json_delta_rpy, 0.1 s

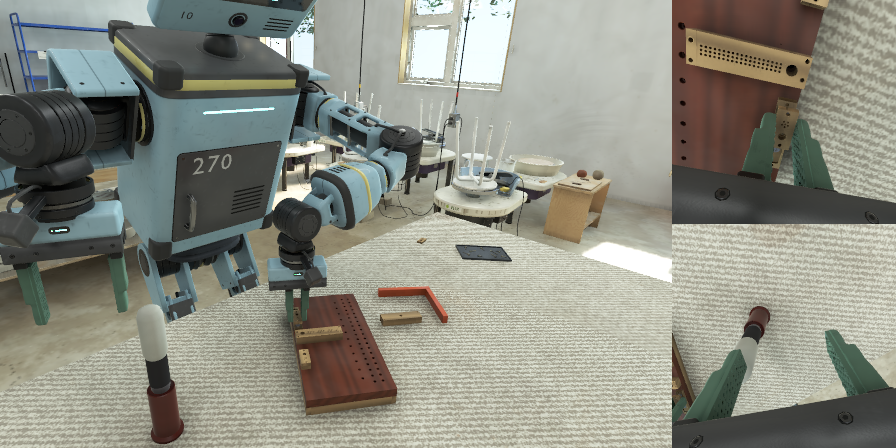R 410 -400 1024, 0 0 -100, -41 -91 0, 72. L 364 -30 821, -1 1 -100, -55 -83 0, 16. Base. Camera 909 -492 1303, -64 67 -37, 71 70 4

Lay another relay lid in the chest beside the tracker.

{"left": {"position": {"x": 0.5, "y": -0.1, "z": -1.7}, "grip": 0.00}}
